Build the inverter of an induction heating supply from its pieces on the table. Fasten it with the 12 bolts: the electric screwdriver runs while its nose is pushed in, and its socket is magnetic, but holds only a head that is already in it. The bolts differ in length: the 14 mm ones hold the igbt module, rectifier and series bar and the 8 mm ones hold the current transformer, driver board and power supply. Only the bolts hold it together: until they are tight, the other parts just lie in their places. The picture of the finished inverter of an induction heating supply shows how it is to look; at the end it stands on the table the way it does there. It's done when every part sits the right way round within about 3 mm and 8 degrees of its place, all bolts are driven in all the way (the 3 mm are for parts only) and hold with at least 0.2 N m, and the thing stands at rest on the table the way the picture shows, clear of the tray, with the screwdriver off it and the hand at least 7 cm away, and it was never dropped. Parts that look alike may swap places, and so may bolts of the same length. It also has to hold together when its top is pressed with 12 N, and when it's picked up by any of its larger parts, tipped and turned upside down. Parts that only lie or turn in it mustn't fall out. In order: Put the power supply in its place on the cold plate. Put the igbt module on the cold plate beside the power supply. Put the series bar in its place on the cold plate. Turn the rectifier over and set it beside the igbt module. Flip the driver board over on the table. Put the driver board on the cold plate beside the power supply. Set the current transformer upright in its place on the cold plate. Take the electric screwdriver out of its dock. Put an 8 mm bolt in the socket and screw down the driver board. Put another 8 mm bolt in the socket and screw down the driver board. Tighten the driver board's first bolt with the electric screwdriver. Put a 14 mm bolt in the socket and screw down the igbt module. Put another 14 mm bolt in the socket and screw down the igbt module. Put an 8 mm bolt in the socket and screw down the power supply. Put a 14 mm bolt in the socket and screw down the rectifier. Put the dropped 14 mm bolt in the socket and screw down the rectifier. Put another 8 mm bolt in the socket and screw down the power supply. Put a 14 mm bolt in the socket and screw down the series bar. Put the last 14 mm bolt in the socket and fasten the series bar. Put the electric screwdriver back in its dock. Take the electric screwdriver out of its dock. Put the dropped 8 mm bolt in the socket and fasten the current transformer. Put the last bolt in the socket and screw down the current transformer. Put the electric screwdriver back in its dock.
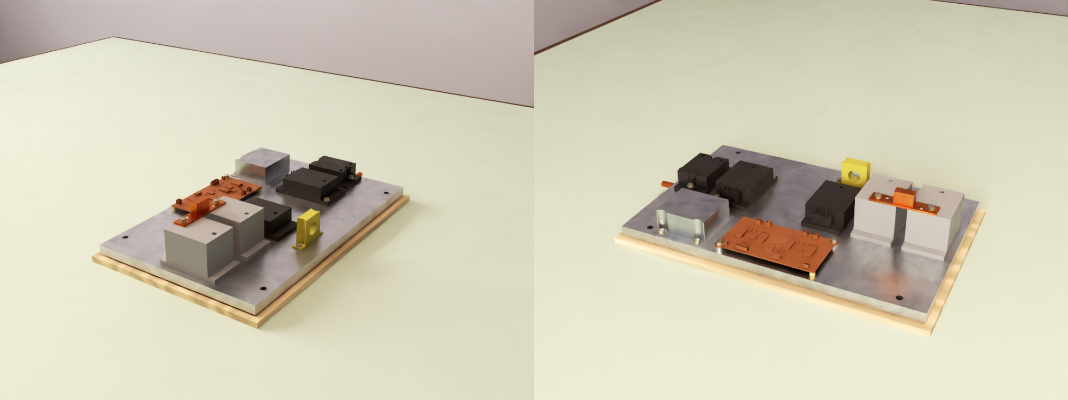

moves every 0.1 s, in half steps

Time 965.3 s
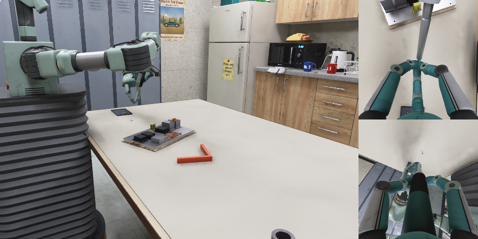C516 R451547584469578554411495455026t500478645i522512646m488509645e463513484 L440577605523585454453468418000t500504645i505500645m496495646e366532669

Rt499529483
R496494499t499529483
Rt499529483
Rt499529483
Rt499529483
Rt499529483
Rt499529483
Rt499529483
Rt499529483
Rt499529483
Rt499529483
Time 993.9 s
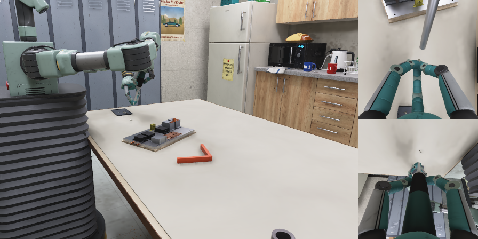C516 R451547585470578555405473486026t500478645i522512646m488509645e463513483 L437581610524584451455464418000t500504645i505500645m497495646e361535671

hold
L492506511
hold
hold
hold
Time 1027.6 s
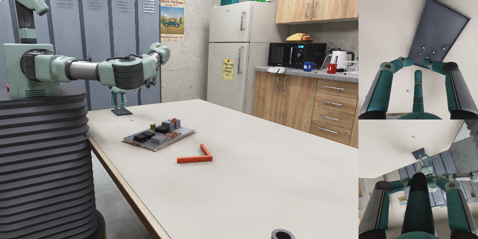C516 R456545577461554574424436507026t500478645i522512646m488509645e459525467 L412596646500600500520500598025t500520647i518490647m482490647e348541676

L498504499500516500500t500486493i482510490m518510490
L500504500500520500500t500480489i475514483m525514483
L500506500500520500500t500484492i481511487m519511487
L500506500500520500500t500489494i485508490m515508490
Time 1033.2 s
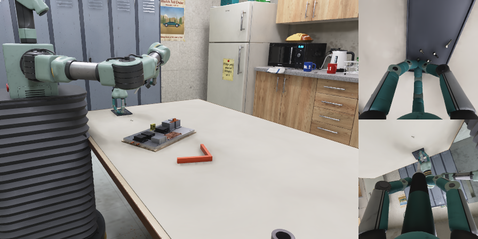C516 R456545577461554574424436507026t500478645i522512646m488509645e459525467 L412603646500600500542500591000t500507647i507496647m493496647e348543676

Rt501530482 Lt500494497i492505496m508505496
Rt501530482 Lt500486492i482511488m518511488
Rt501530482 Lt500478486i473516478m527516478
Rt501530482 Lt500478486
Rt501530482 L497500500
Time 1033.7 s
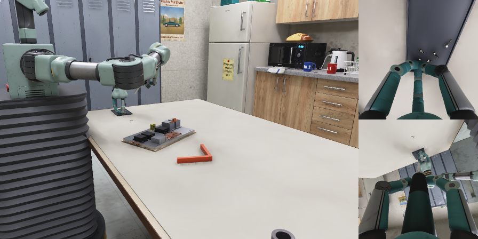C516 R457545577461554574424436507026t500478645i522512646m488509645e459525467 L412603646500600500542500591000t500505646i505499646m494496646e348543676

Rt501530482 L496496499t500480487
Rt501530482 L496488499
Rt501530482 L496478499
Rt501530482 L497470500
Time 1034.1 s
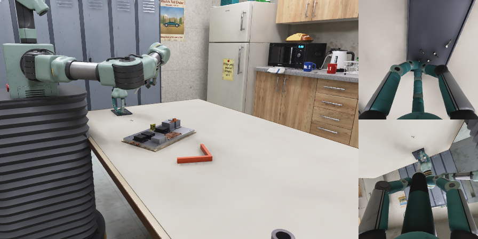C516 R457545577461554574424436507026t500478645i522512646m488509645e459525467 L412603646500600500542500591000t500505646i505499646m495496646e348543676

Rt501530482 L498470499
Rt501530482 L498476499
Rt501530482 L498484499500502500500
Rt501530482
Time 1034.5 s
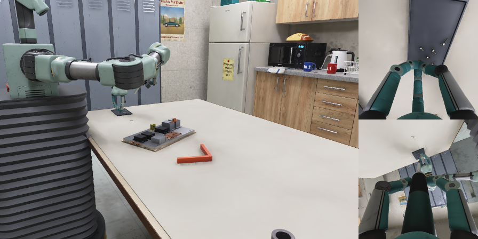C516 R456545577461554574424436507026t500478645i522512646m488509645e459525467 L412599646500600500542500591000t500505646i505499646m495496646e348541676

Rt501530482
Rt501530482
Rt501530482
Rt501530482
Rt501530482
Rt501530482
Rt501530482
Rt501530482
Rt501530482
Rt501530482
Rt501530482
Rt501530482
Rt501530482
Rt501530482
Rt501530482
Rt501530482
Rt501530482
Rt501530482
Rt501530482
Rt501530482
Rt501530482
Rt501530482
Rt501530482
Rt501530482
Rt501530482
Rt501530482
Rt501530482 L498492499
R496494499t501530482 L498484499500502500500
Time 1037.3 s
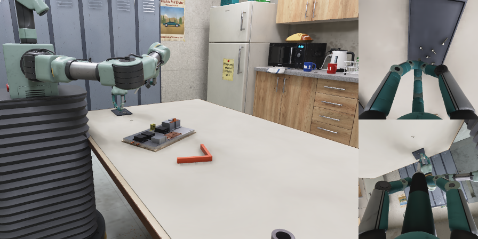C516 R456545577461554574424436507026t500478645i522512646m488509645e459525467 L412598646500600500543500590000t500505646i505499646m495496646e348540676

R494496501498500499500t501530482 L501476496498510499500
R494496501496502499500t501530482 L504470491498520496500
R496496502 L509468484496534495500
R496496502494502498500 L512466479495550494500
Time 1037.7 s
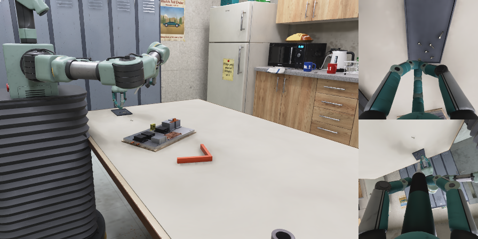C516 R456545578462556574424436509026t500478645i522512646m488509645e459525467 L413594645501600499553500585000t500505646i505499646m495496646e349538677

R495496504494502498500t501530482 L518470471493566493500
R494496505492502497500t501530482 L520476465491580489500
R494496505491502499500t501530482 L522482462490590486500
R494496505491502499500t501530482 L522484462491594484500
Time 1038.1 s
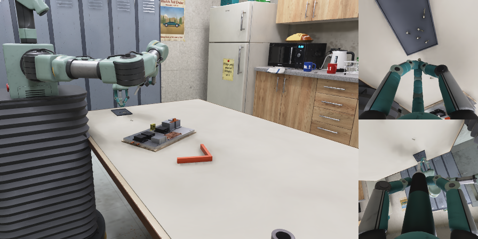C516 R456545578463559572423437512026t500478645i522512646m488509645e459523469 L416591640505600494580500560000t500505646i505499646m495496646e351535676

R493498507490504498500t501530482 L523486460493594483500
R493496507488504496500t501530482 L525486461494594481500
R491496509487504498500t501530482 L525486461493596478500
R491496509485504497500t501530482 L525486461494596477500
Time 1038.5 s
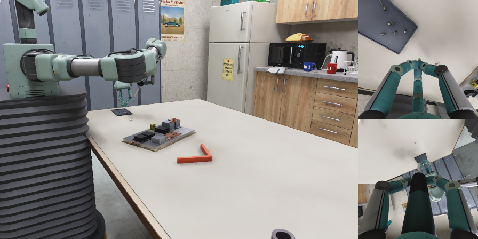C516 R455545580465564569423439518026t500478645i522512646m488509645e460521471 L421588633510598485599491505000t500505646i505499646m495496646e353534676

R490496510485504497500t501530482 L526486460496594475500e519504491
R490496510485504497500t501530482 L526486460497594473500
R490496510485504497500t501530482 L524486458498594472500
R490498510486504495500t501530482 L523486460499594470500
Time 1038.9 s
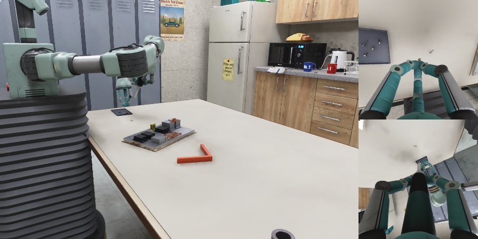C516 R454546581468570564422442524026t500478645i522512646m488509645e461517475 L425587626514596477587477456000t500505646i505499646m495496646e356533674

R490498510488504496500t501530482 L525486461500592468500
R490498510488504496500t501530482 L525486461501592467500
R491498509487504498500t501530482 L526486460502590465500
R491496509490504498500t501530482 L526486460504590463500
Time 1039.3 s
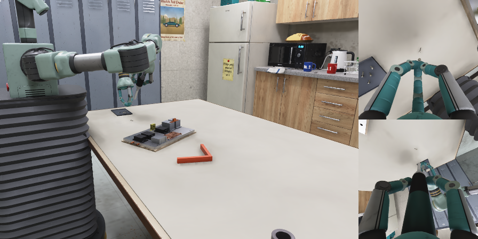C516 R453546583470575559422445530026t500478645i522512646m488509645e462514478 L430585620517594470549465420000t500505646i505499646m495496646e358533673

R493496507490504498500t501530482 L524486458503590461500
R494496505491504499500t501530482m530482475 L523488460504590459500
R494496505492502497500t501530482 L523488460505586457500
R497496505492502497500t501530482 L522488462507582459500
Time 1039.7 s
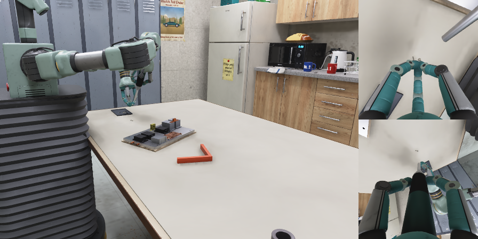C516 R452546584472578556422447534026t500478645i522512646m488510645e462511481 L434583613521590463498462407000t500505646i505499646m495496646e361533672

R495496504494502498500t501530482m530481475 L521488466506574463500
R496496502494502498500t501530482 L518490471506564467500
R496496502t501530482 L513492478504548473500
Rt501530482 L507494483504534481500
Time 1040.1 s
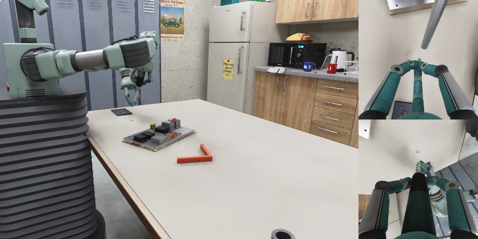C516 R452547585473580554422449536026t500478645i522512646m488509645e462510483 L437582609523588458461469413000t500505646i505499646m495496646e363533671

Rt501530482 L504494491
Rt501530482
Rt501530482 L500496497500504497500
Rt501530482
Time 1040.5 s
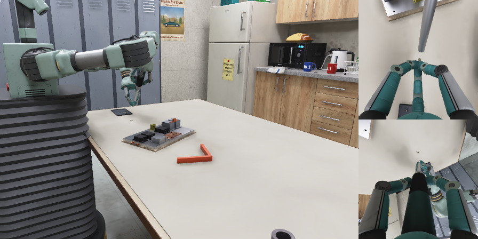C516 R452547585473580554422449536026t500478645i522512646m488509645e462510483 L438581608524587457455471415000t500505646i505499646m495496646e364533670

Rt501530482
R496496499t501530482
Rt501530482
Rt501530482
Rt501530482
Rt501530482
Rt501530482
Rt501530482
Rt501530482
Rt501530482
Rt501530482
Rt501530482
Rt501530482
Rt501530482
Rt501530482
Rt501530482
Rt501530482
Rt501530482
Rt501530482
Rt501530482i463478471
Rt501530482
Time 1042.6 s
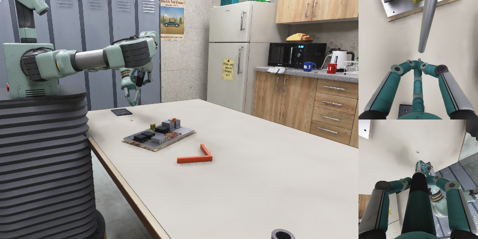C516 R452547585473580554422449536026t500478645i522513646m488509645e462510483 L438582608524587457455471416000t500505646i505499646m495496646e364533670

Rt501530482
Rt501530482i463477471
Rt501530482
Rt501530482
Rt501530482
Rt501530482
Rt501530482
Rt501530482
Rt501530482
Rt501530482
Rt501530482
Rt501530482
Rt501530482
Rt501530482
Rt501530482
Rt501530482
Rt501530482
Rt501530482
Rt501530482
Rt501530482
Rt501530482
Rt501530482
Rt501530482
Rt501530482
Rt501530482
Rt501530482 L500492497
Rt501530482 L502484494
Rt501530482 L504476488
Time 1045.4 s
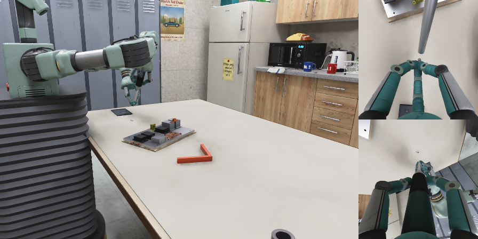C516 R452547585473580554422449536026t500478645i522513646m488509645e462510483 L438580608524587457455471416000t500505646i505499646m495496646e364533670

Rt501530482 L506472485
Rt501530482 L505474486
Rt501530482 L504480488
Rt501530482 L502484494
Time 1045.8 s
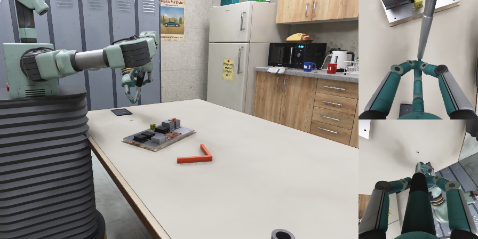C516 R452547585473580554422449536026t500478645i522513646m488509645e462510483 L439577606524587457455471416000t500505646i505499646m495496646e366531669

Rt501530482
Rt501530482
Rt501530482
Rt501530482
Rt501530482
Rt501530482
Rt501530482
Rt501530482
Rt501530482
Rt501530482
Rt501530482
Rt501530482
Rt501530482
Rt501530482
Rt501530482
Rt501530482
Rt501530482
Rt501530482 L497496498
Rt501530482 L498496496
Rt501530482 L498494496
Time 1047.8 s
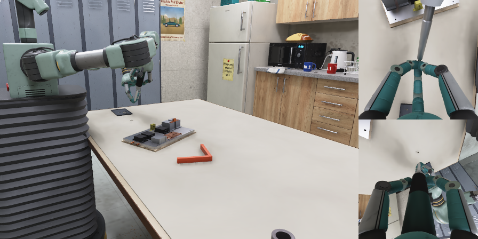C516 R452547585473580554422449536026t500478645i522513646m488509645e462510483 L440576605524587457455471416000t500505646i505499646m495496646e366530669

Rt501530482 L501494496
Rt501530482 L500494497
Rt501530482
Rt501530482 L498496499
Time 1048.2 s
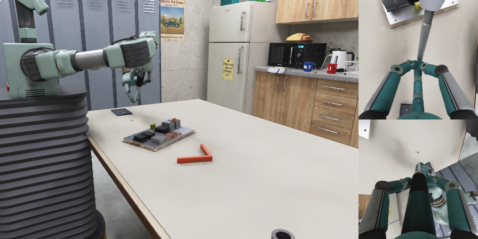C516 R452547585473580554422449536026t500478645i522513646m488509645e462510483 L440576605524587457455471416000t500505646i505499646m495496646e367530669

Rt501530482
Rt501530482 L497496500
Rt501530482i463476471
Rt501530482 L496496499
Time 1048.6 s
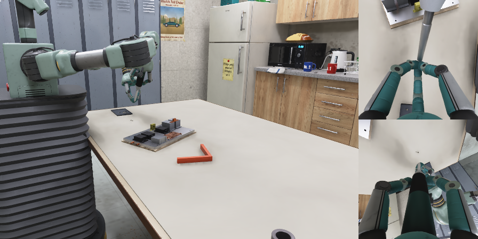C516 R452547585473580554422449536026t500478645i522513646m488509645e462510483 L440576605524587457455471416000t500505646i505499646m495496646e367530669

Rt501530482 L495498497
Rt501530482
Rt501530482 L498498496
Rt501530482 L501498498
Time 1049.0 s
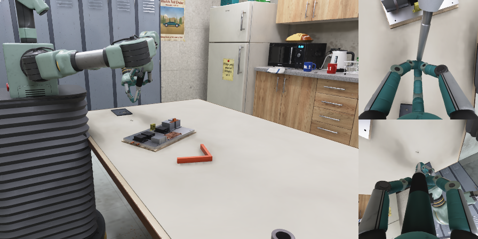C516 R452547585473580554422449536026t500478645i522512646m488509645e462510483 L440576605524587457455471416000t500505646i505499646m495496646e367530669

Rt501530482
Rt501530482i463477471
Rt501530482 L499496502
Rt501530482 L496494502
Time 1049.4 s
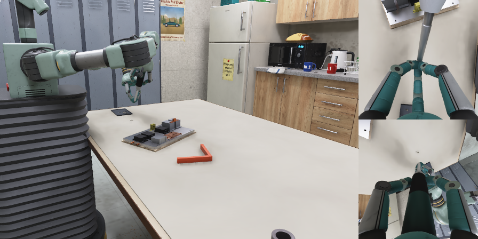C516 R452547585473580554422449536026t500478645i522512646m488509645e462510483 L440576605524587457455471416000t500505646i505499646m495496646e367530669

Rt501530482 L494494501
Rt501530482 L493496500
Rt501530482 L495498497
Rt501530482
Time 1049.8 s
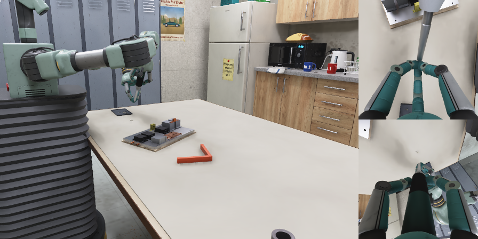C516 R452547585473580554422449536026t500478645i522513646m488509645e462510483 L440575605524587457455471416000t500505646i505499646m495496646e367530669

Rt501530482 L498498496
Rt501530482 L500496497
Rt501530482
Rt501530482 L500494500
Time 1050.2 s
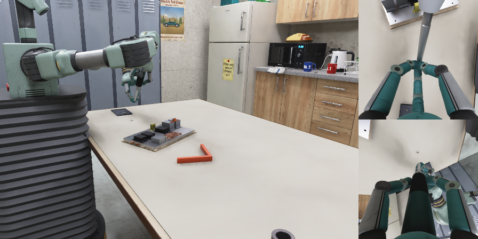C516 R452547585473580554422449536026t500478645i522513646m488509645e462510483 L440576604524587457455471416000t500505646i505499646m495496646e367530669

Rt501530482
Rt501530482
Rt501530482 L497498500
Rt501530482 L496502502
Rt501530482 L494508505
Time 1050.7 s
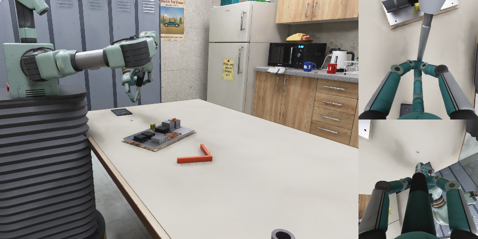C516 R452547585473580554422449536026t500478645i522513646m488509645e462510483 L440575605524587457455471416000t500505646i505499646m495496646e367530669

Rt501530482 L491512509
Rt501530482 L489518516
Rt501530482 L484524526
Rt501530482 L480530532
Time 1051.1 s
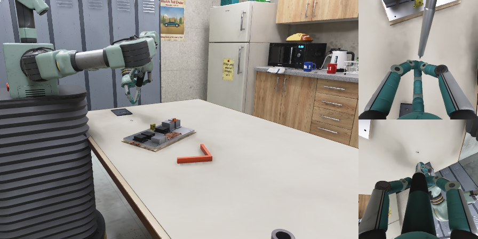C516 R452547585473580554422449536026t500478645i522513646m488509645e462510483 L439578607524587457455471416000t500505646i505499646m495496646e365531670

Rt501530482 L476532537
Rt501530482 L480526532
Rt501530482 L485514521
Rt501530482
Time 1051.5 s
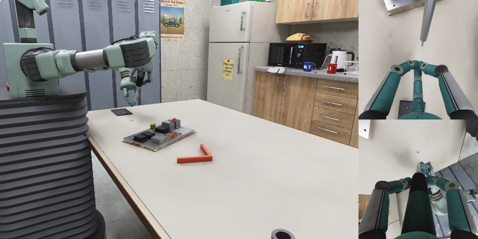C516 R452547585473580554422449536026t500478645i522513646m488509645e462510483 L436583612524587457455471416000t500505646i505499646m495496646e360534672

Rt501530482 L496500502
Rt501530482
Rt501530482
Rt501530482
Rt501530482
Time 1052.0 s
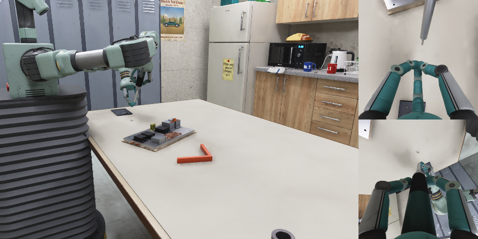C516 R452547585473580554422449536026t500478645i522513646m488509645e462510483 L436583613524587457455471416000t500505646i505499646m495496646e360534672

Rt501530482
Rt501530482
Rt501530482
Rt501530482
Rt501530482
Rt501530482
Rt501530482
Rt501530482
Rt501530482
Rt501530482
Rt501530482
Rt501530482
Rt501530482
Rt501530482
Rt501530482
Rt501530482
Rt501530482
Rt501530482
Rt501530482
Rt501530482
Rt501530482
Rt501530482
Rt501530482
Rt501530482
Rt501530482
Rt501530482
Rt501530482
Rt501530482
Rt501530482
Rt501530482
Rt501530482
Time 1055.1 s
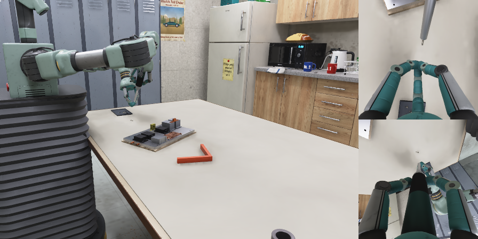C516 R452547585473580554422449536026t500478645i522513646m488509645e462510483 L436583613524587457455471416000t500505646i505499646m495496646e360534672

Rt501530482
Rt501530482
Rt501530482m529482476
R499494492498500499500t501530482 L495498504t500485490i480510484m521513483
R501494484496500499500t501530482 L491498509502498501500t500496496i492503494m509506493
R504494466492500497500t501530482 L487498518499492504500t500505500i503496500m497500499
R507496451487500494500t501530482 L483498525499484509500t500506501i505495501m495498500
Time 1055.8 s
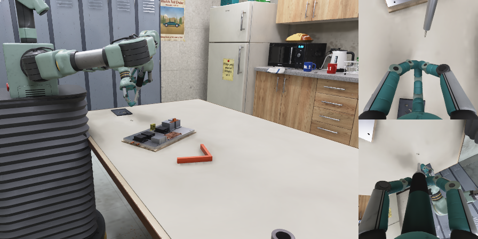C516 R452546583474581553422450537026t500478645i522513646m488509645e462509482 L435583614524587457456471415000t500507645i506499645m493496646e359534673

R512496428482500490500t501530482 L478498531495472514500t500505501
R516496411479500488500t501530482 L475500536493458520500
R519494396478500487500t501530482i463476471 L475500536493442527500
R520494387473500486500t501530482 L476502534491430533500
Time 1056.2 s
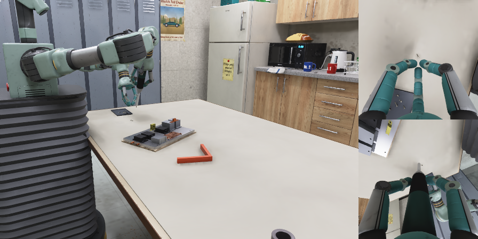C516 R456547568479588543418460542026t500478645i522512646m488509645e459506474 L431584620523589460482464409008t500512646i510494646m490494646e355534675

R522494381472500485500t501530482 L478502531489422536500
R522494378472500485500t501530482 L478502528488416538500
R522494378472500485500t501530482 L478502528488412538500
R522496378472500485500t501530482 L478502528491412538500
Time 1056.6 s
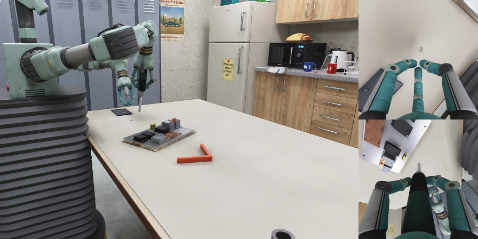C516 R459547551486594531416472547026t500478645i522512646m488509645e455502464 L428584624522591464525459412008t500512646i510494646m489494646e352534676

R522498378472500485500t501530482 L479502527489410536500
R521500380472498485500t501530482 L480502528490410535500
R518504391473498486500t501530482 L479504529490410535500
R515510403475500487500t501530482 L479504529491410533500
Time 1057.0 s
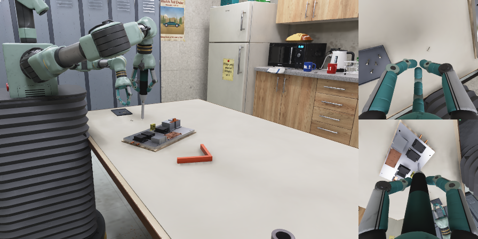C516 R464548529495599515414488549026t500478645i522513646m488509645e450500454 L425585630520593470575466443008t500512646i510494646m489494646e350534677

R512520423480500491500t501530482e479498468 L479504529491408530500
R510530441484500491500t501530482 L480502528492408529500
R506540460489500495500t501530482 L479502527493406527500
R503546478t501530482 L478502528493406527500
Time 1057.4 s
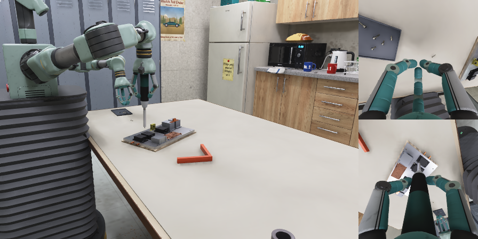C516 R466553520499600508414495550026t500478645i522513646m488509645e446501448 L422586634519595475596477483008t500512646i510494646m489494646e347535678

R501546488t501530482 L478502528493406524500
R498540496t501530482 L479502527493406524500
R497530498t501530482 L480502528494406523500
R497520500t501530482 L479504527494406523500
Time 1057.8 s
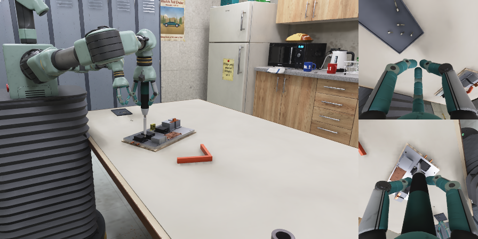C516 R466560519499600506414496550026t500478645i522513646m488510645e447504447 L419587639517597482591492540008t500512646i510494646m489494646e345536678

R498512499t501530482 L478504528493406520500
Rt501530482 L478504528495406518500
Rt501530482 L479504529496404517500
Rt501530482 L479504529497404515500
